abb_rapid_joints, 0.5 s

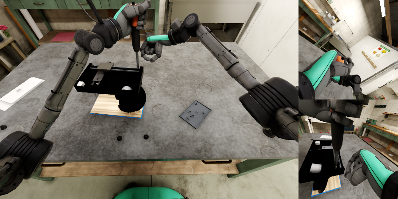R joints 72 17 -47 58 93 -68 -19, 619 7 220, -26 43 -86, 64 75 18, 0, tips 18 41 106, 19 51 107, 7 44 65, -10 42 57, -21 41 52. L joints 45 21 -28 106 48 -32 85, 595 -25 412, 16 -98 6, -98 -17 -5, 0, tips 36 -65 101, 20 -36 70, 5 -35 69, -9 -31 64, -22 -32 59. Torso joints 245. Base. Camera 136 -1 533, 64 -1 -77, -1 -100 0
T_ROB_R: MoveAbsJ [72.4,17.3,-47.1,58.1,92.9,-68.5,-18.6], vmax, fine, tool0;
T_ROB_R: g_MoveTo 0.0;
T_ROB_R: Set_thumb [17.7,40.5,105.9];
T_ROB_R: Set_index [19.2,51.5,107.1];
T_ROB_R: Set_middle [6.8,44.2,64.7];
T_ROB_R: Set_ring [-10.0,42.2,57.3];
T_ROB_R: Set_little [-21.5,41.0,52.1];
T_ROB_L: MoveAbsJ [45.4,21.0,-28.1,105.9,48.2,-32.2,85.1], vmax, fine, tool0;
T_ROB_L: g_MoveTo 0.0;
T_ROB_L: Set_thumb [36.0,-65.4,101.3];
T_ROB_L: Set_index [19.8,-36.2,70.3];
T_ROB_L: Set_middle [5.5,-35.3,69.4];
T_ROB_L: Set_ring [-9.0,-31.4,64.3];
T_ROB_L: Set_little [-22.1,-31.9,59.3];
Set_torso [245.0];
Set_base [0.0,0.0,0.0];

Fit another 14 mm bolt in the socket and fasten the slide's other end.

T_ROB_R: MoveAbsJ [72.4,17.4,-47.1,58.3,92.9,-68.4,-18.5], vmax, fine, tool0;
T_ROB_R: Set_thumb [18.4,43.0,104.5];
T_ROB_R: Set_index [19.9,49.5,106.1];
T_ROB_R: Set_middle [6.8,43.7,65.1];
T_ROB_R: Set_ring [-10.5,41.7,57.9];
T_ROB_R: Set_little [-21.1,41.0,52.3];
T_ROB_L: MoveAbsJ [45.1,21.2,-28.2,106.0,48.2,-32.2,84.9], vmax, fine, tool0;
T_ROB_L: Set_thumb [34.0,-69.3,100.1];
T_ROB_L: Set_index [21.8,-43.3,55.3];
T_ROB_L: Set_middle [5.6,-45.3,55.4];
T_ROB_L: Set_ring [-9.8,-41.4,54.4];
T_ROB_L: Set_little [-22.2,-42.0,47.6];
Set_base [0.0,-0.1,0.0];
